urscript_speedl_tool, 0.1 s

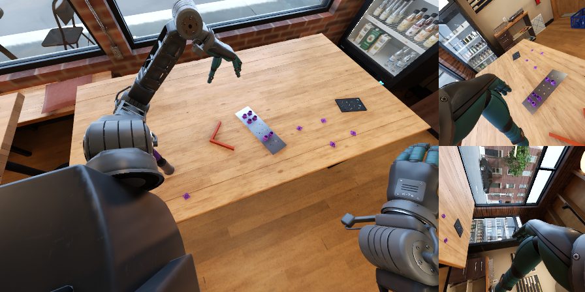R 463 346 100, 88 40 25, -2 -49 87, 96, tips 15 -12 123, 21 106 124, 4 106 125, -13 107 122. L 18 401 499, 0 100 0, -95 0 -32, 96, tips 15 12 123, 21 -106 124, 4 -106 125, -13 -107 122. Base. Head 71 64. Camera 686, 0 90 45, 100 0 0

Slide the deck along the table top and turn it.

speedl(in_tool([0.108, -0.279, 0.077, 1.13, 0.96, 1.26]), a=5) # right
rq_move(0) # right
set_thumb([0.000, 0.000, 0.000]) # right
set_index([0.000, 0.000, 0.000]) # right
set_middle([0.000, 0.000, 0.000]) # right
set_ring([0.000, 0.000, 0.000]) # right
speedl(in_tool([0.000, 0.000, 0.000, 0.00, 0.00, 0.00]), a=5) # left
rq_move(0) # left
set_thumb([0.000, 0.000, 0.000]) # left
set_index([0.000, 0.000, 0.000]) # left
set_middle([0.000, 0.000, 0.000]) # left
set_ring([0.000, 0.000, 0.000]) # left
set_base([0.000, 0.000, 0.00])
set_head([0.00, 0.00])
